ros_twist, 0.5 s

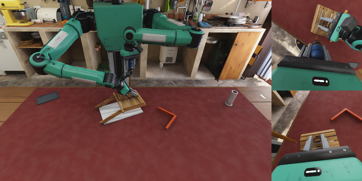R 461 21 116, -11 74 -67, 99 15 0, 30. L 383 12 266, 0 -1 -100, 29 -96 1, 36. Base. Camera 1194 -164 700, -77 21 -60, 25 97 1

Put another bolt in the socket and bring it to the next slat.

right_twist: {linear: {x: 0.000, y: 0.001, z: -0.036}, angular: {x: 0.00, y: 0.01, z: 0.00}}
right_gripper: {position: 0.030}
left_twist: {linear: {x: 0.001, y: 0.002, z: -0.008}, angular: {x: 0.00, y: 0.00, z: 0.00}}
left_gripper: {position: 0.000}
cmd_vel: {linear: {x: 0.000, y: 0.000}, angular: {z: 0.000}}
